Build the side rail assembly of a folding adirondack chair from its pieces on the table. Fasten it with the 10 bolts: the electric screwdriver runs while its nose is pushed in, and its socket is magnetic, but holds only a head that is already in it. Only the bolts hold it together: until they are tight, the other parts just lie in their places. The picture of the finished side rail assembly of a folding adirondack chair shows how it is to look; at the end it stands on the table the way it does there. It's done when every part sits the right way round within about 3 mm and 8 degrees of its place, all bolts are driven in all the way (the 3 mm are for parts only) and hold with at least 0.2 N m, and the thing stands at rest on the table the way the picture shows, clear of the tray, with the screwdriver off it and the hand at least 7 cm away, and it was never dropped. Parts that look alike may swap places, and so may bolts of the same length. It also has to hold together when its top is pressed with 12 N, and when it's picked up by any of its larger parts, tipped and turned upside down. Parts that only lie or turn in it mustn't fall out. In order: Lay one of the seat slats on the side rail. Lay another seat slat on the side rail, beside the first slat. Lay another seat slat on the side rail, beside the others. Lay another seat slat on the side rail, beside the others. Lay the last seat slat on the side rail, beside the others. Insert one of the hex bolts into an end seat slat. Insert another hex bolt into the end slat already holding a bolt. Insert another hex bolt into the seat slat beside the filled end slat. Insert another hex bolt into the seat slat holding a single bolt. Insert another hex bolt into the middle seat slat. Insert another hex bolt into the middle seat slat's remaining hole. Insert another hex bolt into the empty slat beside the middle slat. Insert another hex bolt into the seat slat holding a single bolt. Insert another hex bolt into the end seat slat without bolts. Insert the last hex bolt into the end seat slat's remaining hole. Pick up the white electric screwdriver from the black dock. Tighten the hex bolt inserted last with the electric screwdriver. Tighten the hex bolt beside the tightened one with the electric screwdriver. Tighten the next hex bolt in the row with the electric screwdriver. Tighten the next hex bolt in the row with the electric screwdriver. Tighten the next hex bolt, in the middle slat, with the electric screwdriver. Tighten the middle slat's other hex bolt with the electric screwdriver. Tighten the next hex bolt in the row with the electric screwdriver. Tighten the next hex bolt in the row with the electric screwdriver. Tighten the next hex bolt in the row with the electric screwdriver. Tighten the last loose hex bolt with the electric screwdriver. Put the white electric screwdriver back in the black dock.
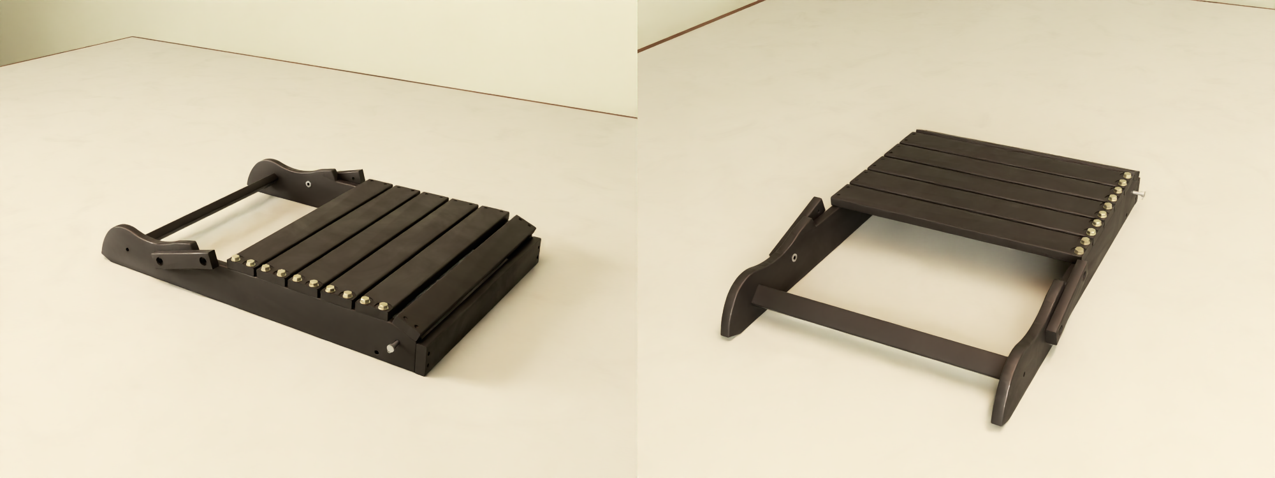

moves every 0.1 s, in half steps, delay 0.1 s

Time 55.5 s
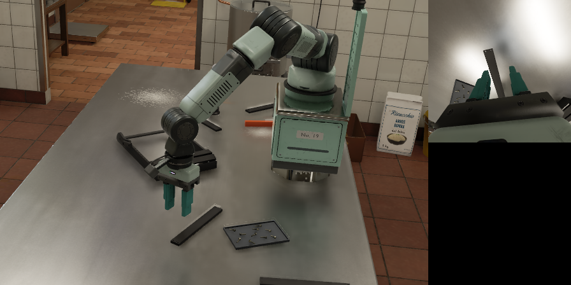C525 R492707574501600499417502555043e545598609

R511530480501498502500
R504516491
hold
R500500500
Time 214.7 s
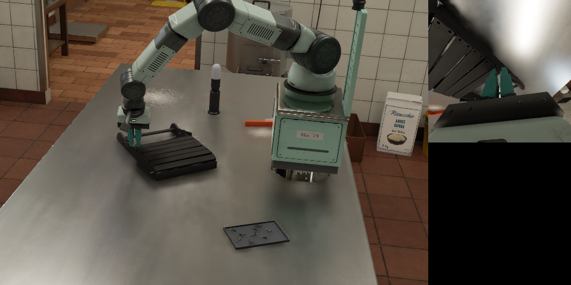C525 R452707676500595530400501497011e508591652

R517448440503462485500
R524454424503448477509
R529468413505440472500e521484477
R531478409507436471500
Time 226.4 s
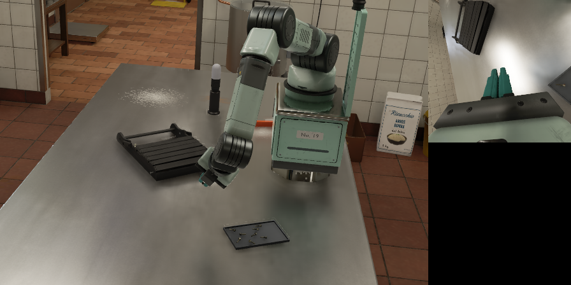C525 R506696602477572565577555467006e541593613

R422488560476566530500
R423492562477566532500
R426496565479566532500
R431496569481566531500
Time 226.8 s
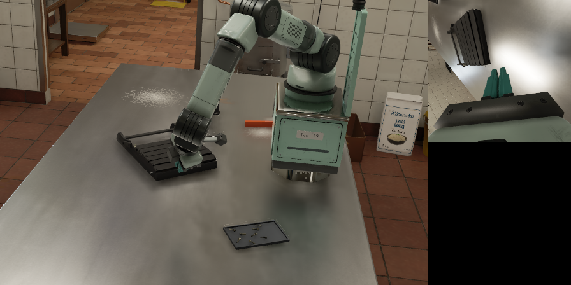C525 R489693614490579560538559429006e532588622

R436496570483566530500
R437498572483568530500
R443502574484568532500
R443506578485568531500
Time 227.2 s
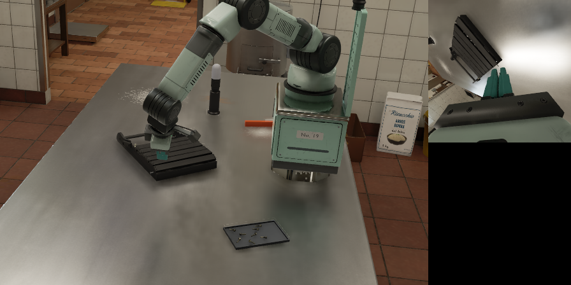C525 R476693629499585552486551415006e525586631

R443508583485570531500
R449510584487568530500
R457510586489568529500
R463512585489568529500
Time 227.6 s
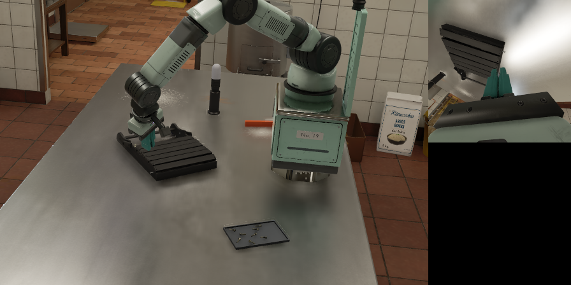C525 R465694646503590543436534432006e519585639

R465516589490570531500
R469524587491566528500
R474534579491558526500
R478540570494550522500
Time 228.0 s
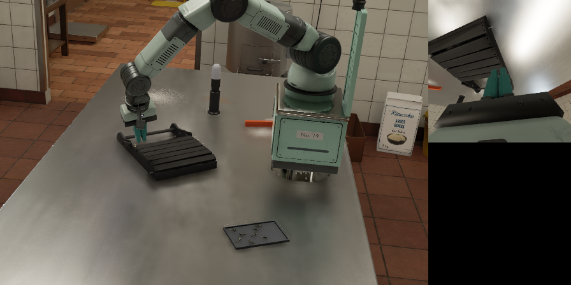C525 R458698664503594534405514471006e513585647

R482538554495538516500
R488530532497522511500
R494518515498510505500
hold
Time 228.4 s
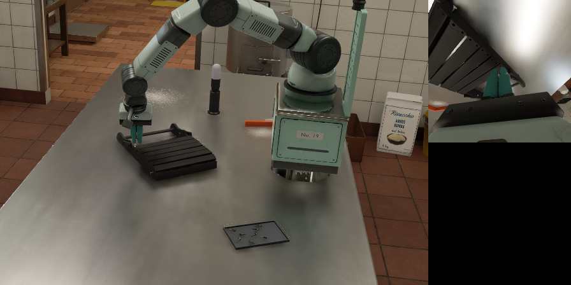C525 R454706676500595531400501498006e509590652

hold
hold
hold
hold
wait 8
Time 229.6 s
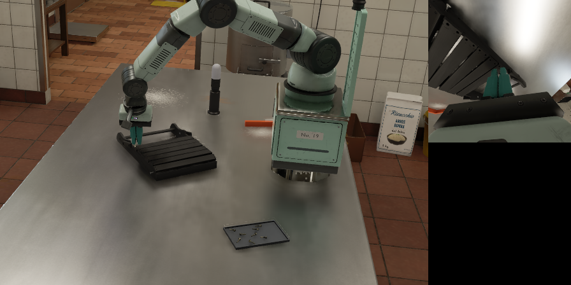C525 R454707676500595530400500500006e508591652

R499502498
R498504497
R499508494
R500512491
R501512490
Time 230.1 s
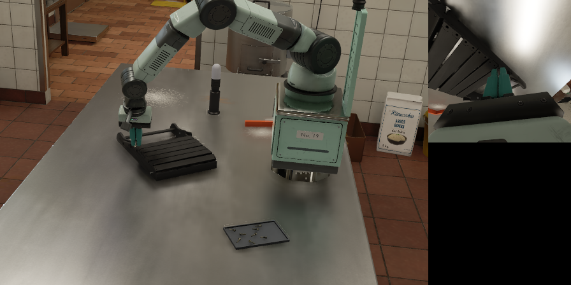C525 R454708675500595530400500499006e508591652

R501510493
R500508496
hold
R500502500
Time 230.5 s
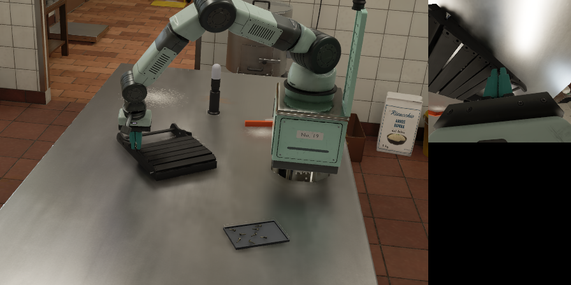C525 R454710674500595530400500500006e508593650

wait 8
R501502502
hold
hold
hold
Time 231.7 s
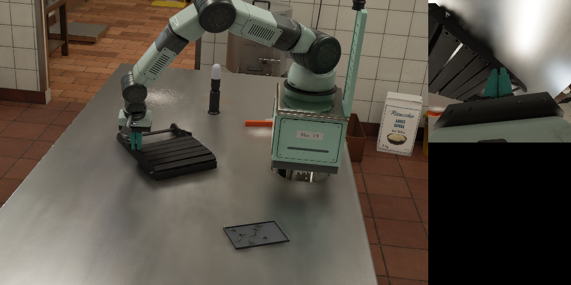C525 R454710674500595530400500500006e507593651

hold
hold
hold
hold
hold
hold
R501500502
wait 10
R500504500
R500506500
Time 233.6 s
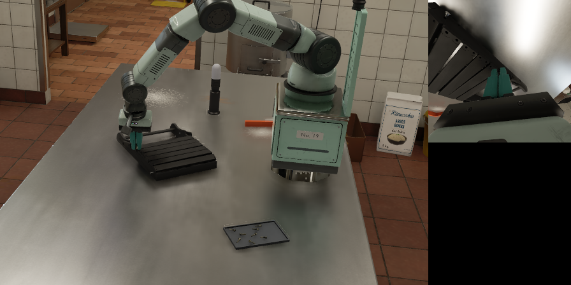C525 R454710675500595530400500499006e507593651

hold
hold
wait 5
R500500500500500500505
hold
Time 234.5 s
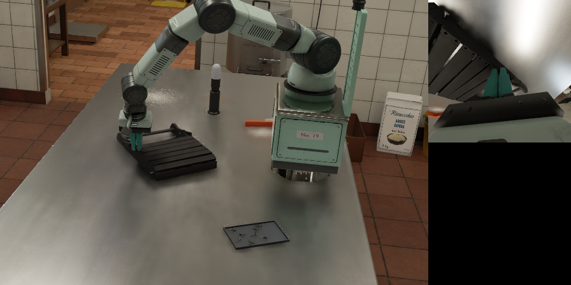C525 R454711675500595530400500500006e507594651

hold
hold
hold
hold
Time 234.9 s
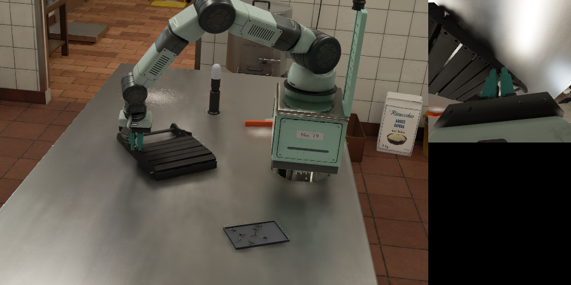C525 R454711675500595530400500500011e507594651

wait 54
R500498500
R500494500
R501484497500498500500
R499472494501496497500
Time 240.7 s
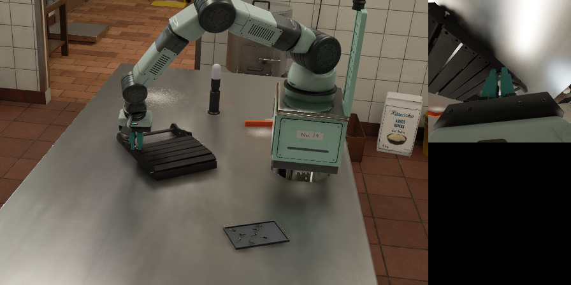C525 R454710675500595530400500499011e507593651

R504456482501486493500
R508444466503472489509
R514444444505454481500e526464490
R520454429509440474500
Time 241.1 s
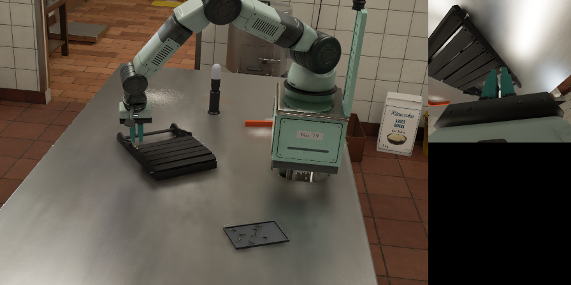C525 R455700669501595532401506485011e511588650

R525464419510430469500
R532474406511422466500
R533482408512422468500
R533486408514422467500
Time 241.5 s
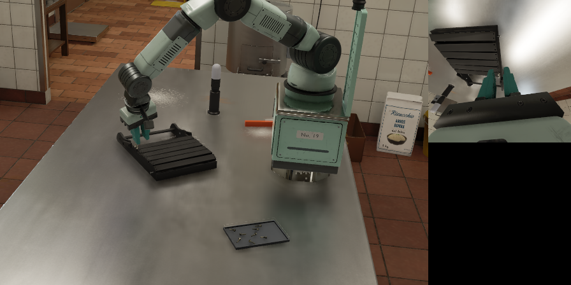C525 R460693652503592540425529440020e516584644

R539492411515422466500
R545496417515424466500
R550502419518422467500
R555504414520420466500
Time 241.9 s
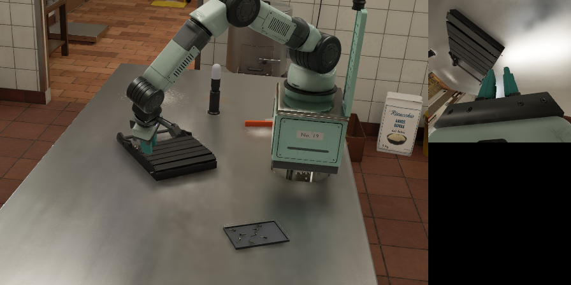C525 R470692631498586552485551415020e522587633

R558506416520422466500
R561506422522422467500
R563508425523422468500
R564508430523424468500
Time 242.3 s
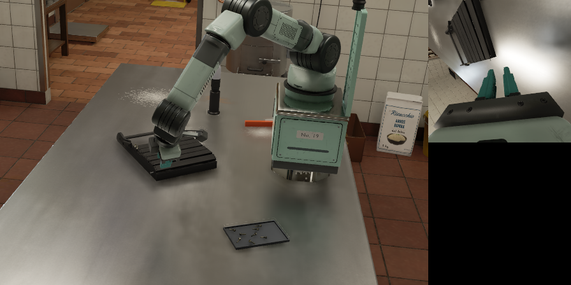C525 R481693616488579559538559429020e528590625

R566510430526424469500
R568514429531424469500
R568516434532426471500
R574518433533424472500
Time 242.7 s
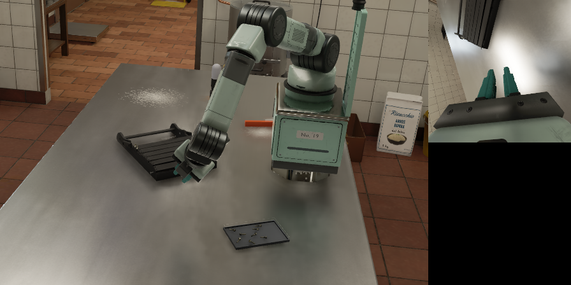C525 R496696600469571563582553481020e540595613

R578518440534426474500
R582520446536428475500
R584524450540428477500
R582530454539428480500
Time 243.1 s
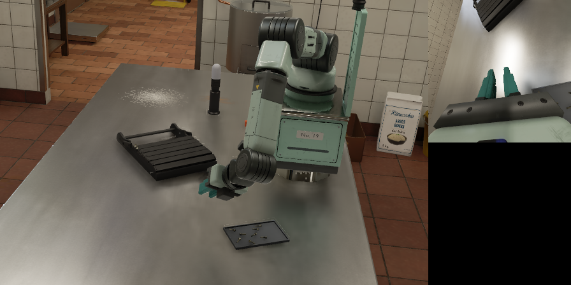C525 R510699589451564559587537532020e549599607

R580536459539432483500
R577540466540436485500
R568546473535446489500
R552550482529458495500
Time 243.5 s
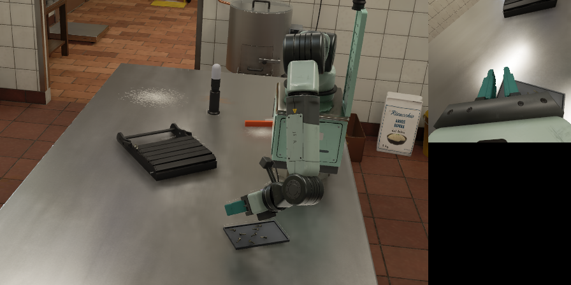C525 R527707580432556548563511577020e563606600

R534544490520472498500
R518532495511484499500
R508520498
R503508498500498500500
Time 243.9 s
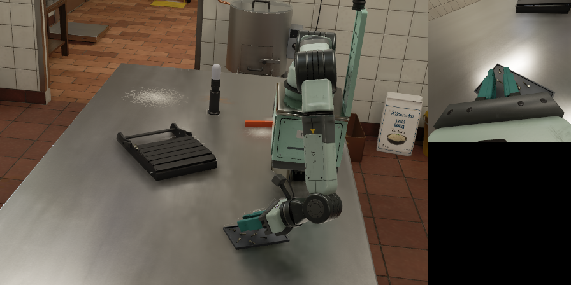C525 R533715578425551542548500588020e571616596

hold
hold
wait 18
R498500501500500500495
R495502503
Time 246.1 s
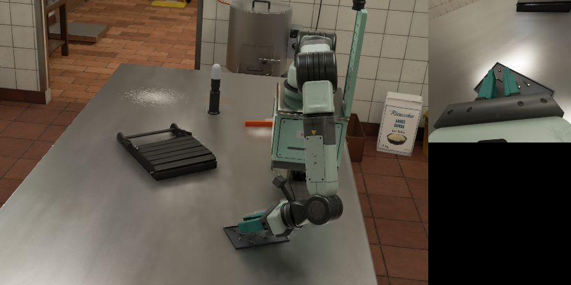C525 R533715578425551541548500588020e571616596

R490504506
R483508510
R477512513500498500500e480504502
R479514512
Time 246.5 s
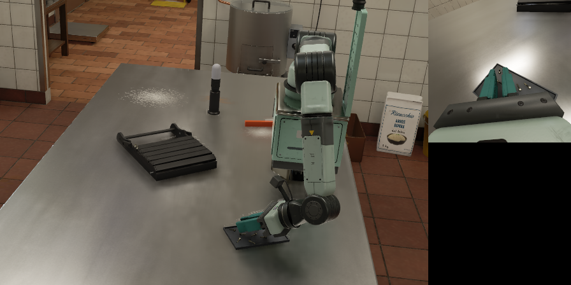C525 R531717580425551541548500588015e568616596

R484512509
R489508504500500500503
R490504503
R496504500500500500496
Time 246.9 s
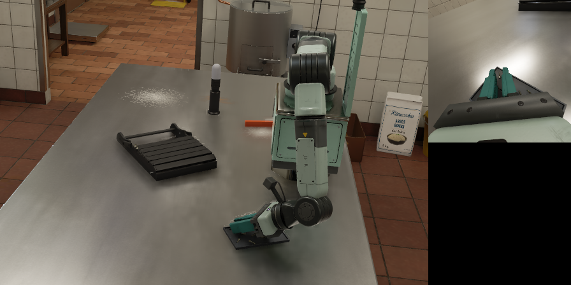C525 R528719581424551541547500588017e567617597

hold
R500504500
R498504501
hold
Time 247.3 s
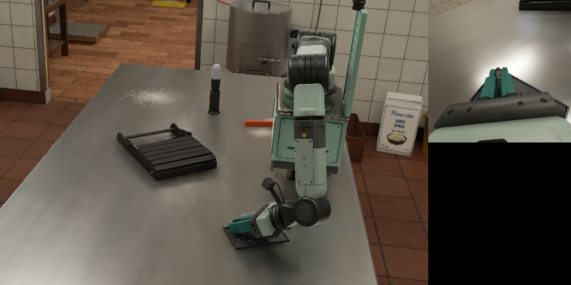C525 R527719581424551541547500588013e567618597

R500504500
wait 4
R501504502499500498496
hold
R501504502499500498496
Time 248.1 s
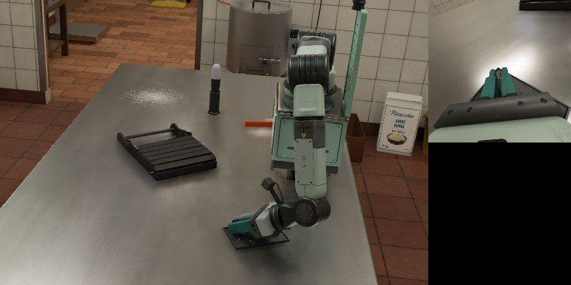C525 R527719581424551541547500588009e567618597

R500504500500500500497
hold
hold
hold
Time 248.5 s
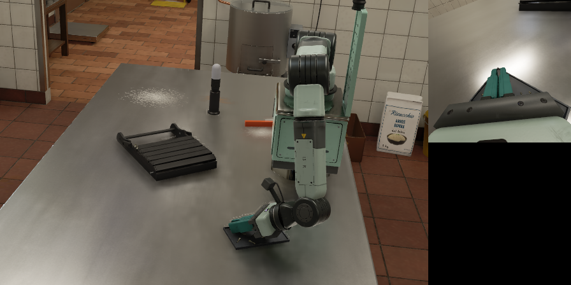C525 R527719581424551541548500588007e567618597

R500502500
R500498500
R500494500
R502490499
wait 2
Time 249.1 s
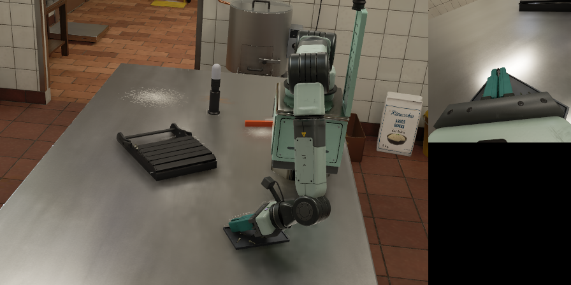C525 R527718581424551541547500588007e567617597

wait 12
R498498501
R497492502497502499500
R490482503496506500500
R481464506489516501500
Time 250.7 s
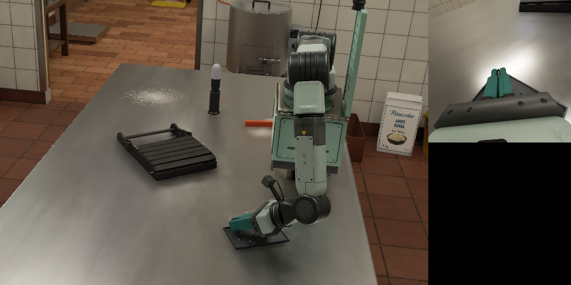C525 R527717581424551541548501588007e566616597

R468450513480528502500
R452442525469542506500
R440448536463552512500
R430452542458562515500
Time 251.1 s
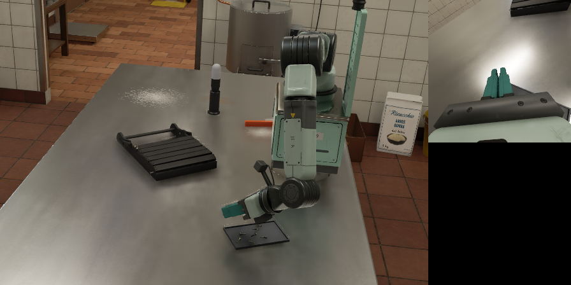C525 R519706585433557548567517573007e557603602

R427458541457566517500
R425466547459570521500
R426474556460572523500
R430478558461570524500
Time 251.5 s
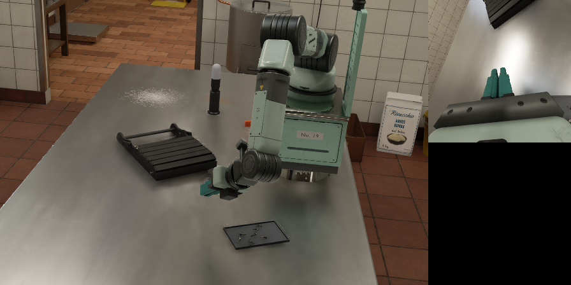C525 R504698595451565558587544524007e546595610

R432480559464572525500
R435484560465572527500
R434488563467574528500
R441492563470572528500
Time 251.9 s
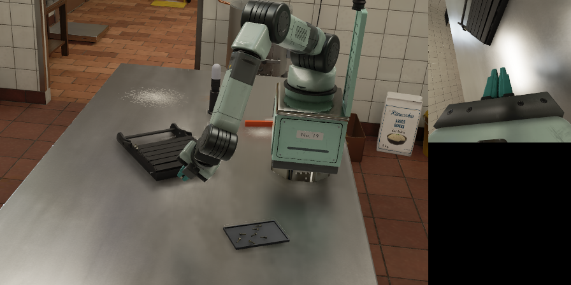C525 R491695607467572561577558473007e538591616

R441494566471576530500
R445492570472576532500
R446492572474576531500
R451494572476574530500
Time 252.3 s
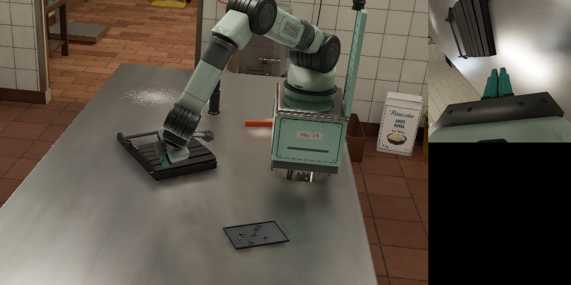C525 R479693621483579558536560429007e530587625

R450496574478574531500
R452502578478576531500
R459506578481576531500
R460506580483578530500
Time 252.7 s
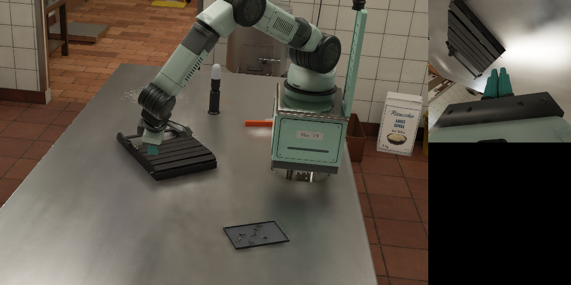C525 R469693636494586551480549415007e523585634

R460508580483578530500
R464510578483576530500e471496546
R468514582485578531500
R474522579487576530500
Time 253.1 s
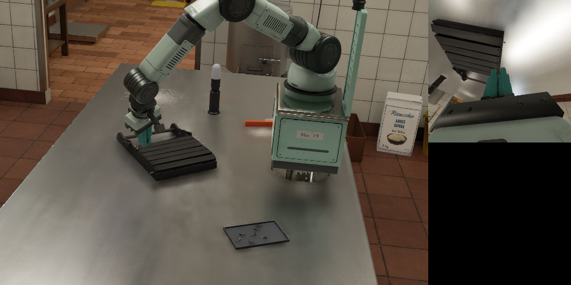C525 R462695653501591541428529437007e517584643

R475530578486574528500
R481538568489564525500
R489544557493552520500
R495540540496536514500
